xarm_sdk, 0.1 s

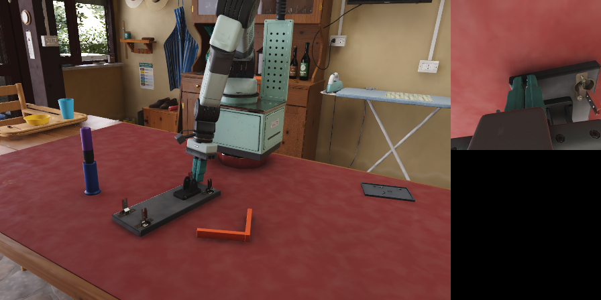R 302 -8 793, 17 -4 -98, 19 98 0, 6. Camera 1125 572 1240, -82 -47 -33, -51 86 2
arm.set_servo_cartesian([301.6, -7.5, 793.2, -179.9, 10.3, 169.3])
arm.set_gripper_position(54)

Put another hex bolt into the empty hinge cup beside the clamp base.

arm.set_servo_cartesian([301.6, -7.5, 790.9, -179.8, 10.2, 169.3])
arm.set_gripper_position(0)
